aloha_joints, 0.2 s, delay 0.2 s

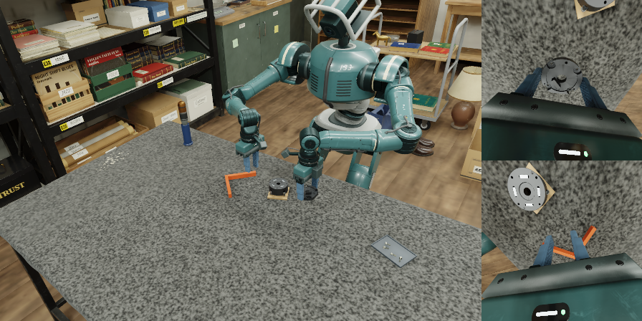R joints 68 25 -66 86 -111 102 -30, 508 -114 878, 0 0 -100, 99 -10 0, 34. L joints 75 30 -78 87 -104 93 -39, 505 130 865, 0 0 -100, -100 9 0, 74. Torso joints 355. Base. Camera 1411 636 1671, -63 -56 -54, -63 78 -7
[1.301, 0.521, -1.361, 1.526, -1.810, 1.632, -0.687, 0.67, 1.189, 0.440, -1.150, 1.505, -1.938, 1.779, -0.516, 0.31, 0.355, 0.000, 0.000, 0.000]

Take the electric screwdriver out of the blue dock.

[1.351, 0.323, -1.372, 1.518, -1.790, 1.686, -0.648, 0.58, 1.265, 0.685, -1.153, 1.592, -1.806, 1.790, -0.865, 0.45, 0.354, 0.000, 0.000, 0.000]
